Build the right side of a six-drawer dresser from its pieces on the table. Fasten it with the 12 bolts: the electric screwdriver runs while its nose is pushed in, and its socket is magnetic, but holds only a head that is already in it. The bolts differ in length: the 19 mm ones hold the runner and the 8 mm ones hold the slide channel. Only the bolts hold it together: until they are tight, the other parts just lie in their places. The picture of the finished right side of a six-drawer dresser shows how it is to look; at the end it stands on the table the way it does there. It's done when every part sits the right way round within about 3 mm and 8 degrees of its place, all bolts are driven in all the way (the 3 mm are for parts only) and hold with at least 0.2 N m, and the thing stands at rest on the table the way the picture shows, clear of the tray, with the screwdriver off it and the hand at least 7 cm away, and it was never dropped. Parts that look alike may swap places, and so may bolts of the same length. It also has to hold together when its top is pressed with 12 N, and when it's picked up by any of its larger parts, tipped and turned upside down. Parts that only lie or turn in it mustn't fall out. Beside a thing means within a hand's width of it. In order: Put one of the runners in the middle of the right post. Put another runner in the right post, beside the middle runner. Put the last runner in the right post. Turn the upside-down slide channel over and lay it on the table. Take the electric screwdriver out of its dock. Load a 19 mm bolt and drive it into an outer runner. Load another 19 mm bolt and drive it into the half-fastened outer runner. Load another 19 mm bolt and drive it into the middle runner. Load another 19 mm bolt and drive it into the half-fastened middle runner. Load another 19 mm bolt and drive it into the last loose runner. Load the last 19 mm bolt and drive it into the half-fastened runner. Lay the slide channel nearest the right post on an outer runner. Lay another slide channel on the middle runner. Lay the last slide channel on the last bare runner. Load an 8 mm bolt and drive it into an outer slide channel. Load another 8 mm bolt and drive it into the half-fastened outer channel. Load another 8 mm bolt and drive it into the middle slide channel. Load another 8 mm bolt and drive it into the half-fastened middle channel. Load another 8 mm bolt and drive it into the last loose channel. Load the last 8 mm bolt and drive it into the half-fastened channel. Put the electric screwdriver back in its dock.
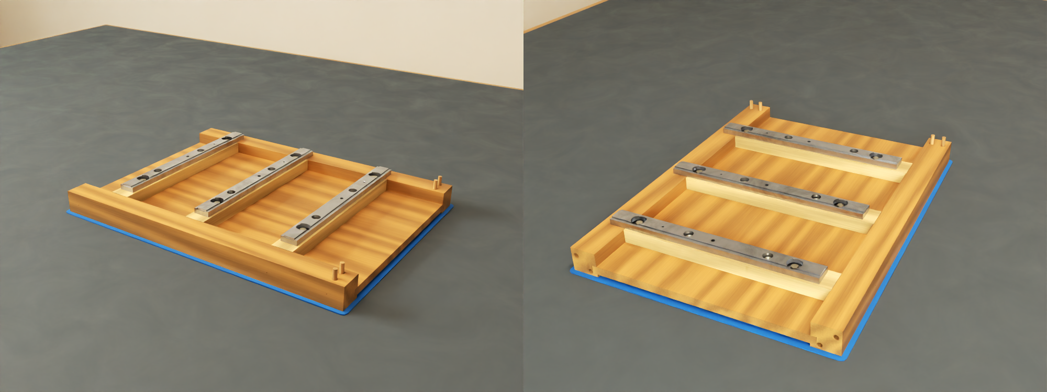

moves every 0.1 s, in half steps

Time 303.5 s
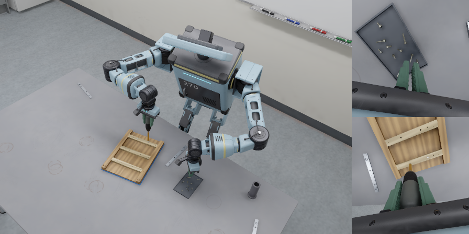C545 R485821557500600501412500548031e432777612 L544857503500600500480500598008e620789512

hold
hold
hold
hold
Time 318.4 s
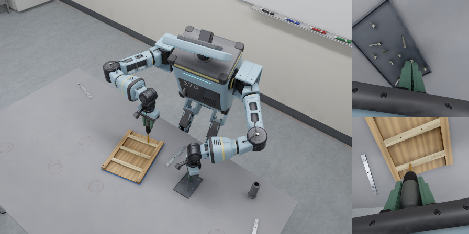C545 R485826557501600500412500548031e432779613 L545865503500600500480500598002e619792512

R500484500 L496476501
R500464500 L495462505502502502500
R500452500498500498500 L488456513503508508500
R499450496495500491500 L471460525508516517500
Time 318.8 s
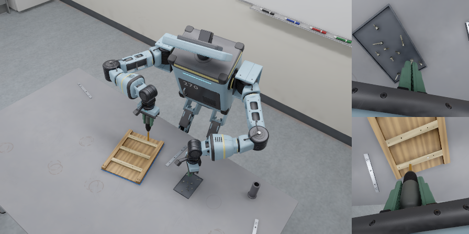C545 R485820557501600500412501548031e431776613 L543858504497600501482498598002e620789512

R497450490490500483500 L455466537513524526500
R494456483485500472500 L442476547514530534500
R493462479482500466500 L435482554513534540500
R493468477480500463500 L432482558511534544500
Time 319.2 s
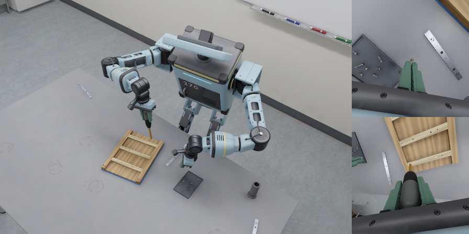C545 R483810554520597490415523547031e428776620 L531852514475596514506487599002e621791513

R495474475478500463500 L433478556508532547500e505524507
R499482474480500463500e487522541 L435478554508532547500
R505490476482500468500 L435480554506530547500
R509504479487500478500 L437480553502528547500
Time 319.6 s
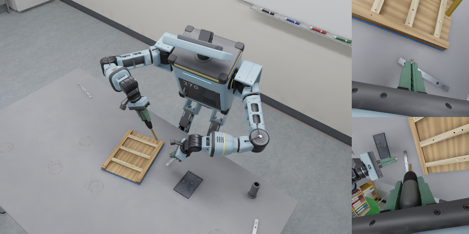C545 R483806548546586476425552541031e425781628 L516847526448581528534489593002e621797514

R512516483494500487500 L446482548501522542500
R513516490497500494500 L462486534500516532500
R511514495 L477492519500510520500
L489496509
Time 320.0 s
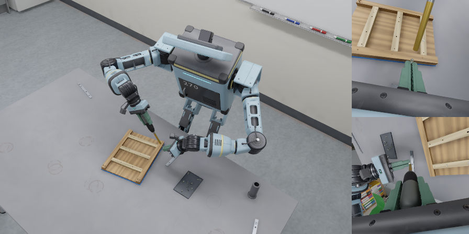C545 R486809546551582473428557539031e426784628 L507844534435566536548499588002e620804517

L496498503500500502500
R500498500 L500500500
hold
hold
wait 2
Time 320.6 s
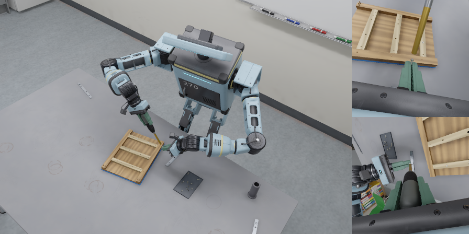C545 R486810546550582473428557539031e426784628 L507844534434566536548500588002e620804517

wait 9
R500500500
R504504499
R507510495
R507508495
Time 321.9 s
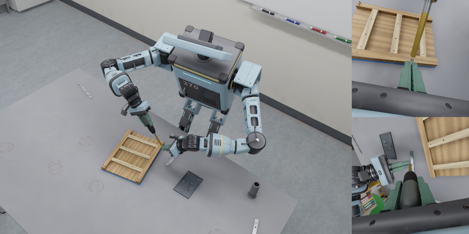C545 R487811545550582473428557539031e426785627 L507844534434566536548500588002e620804517

R502504498
R502502500
hold
hold
R500500500
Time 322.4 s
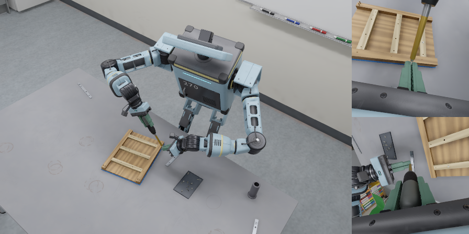C545 R487812545550582473428557539031e426785627 L507844534434566536548500588002e620804517

hold
R502502498
R502502498496494501500
R500500498492488503500
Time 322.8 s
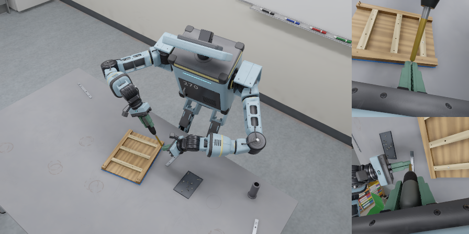C545 R488813544551582473426557536031e427786626 L507844534434566536548500588002e620804517

R500498498487482506500
R502496498483474508500
R502496500479468509500
R502498502476464511500
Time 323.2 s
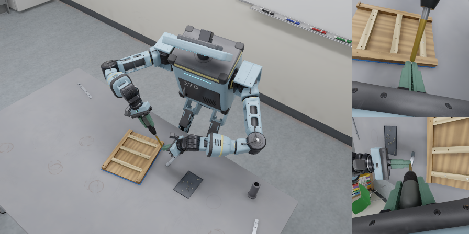C545 R488812544550582473417555511031e427786626 L507844534434566536548500588001e620804517

R500500504474460513500
R500500504472458513500 L500500500
R498500500472456515500
R496500498472452515500
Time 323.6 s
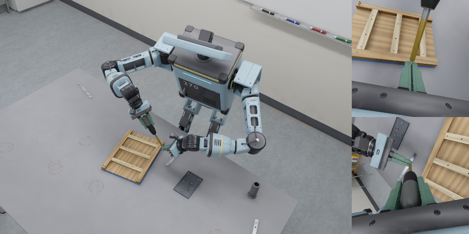C545 R488813545551582472415544472031e427788627 L507844534434566536548500588001e620804517

R499500496470450516500
R500498496468450518500
R502496498468450518500e500496496
R504496499468448518500
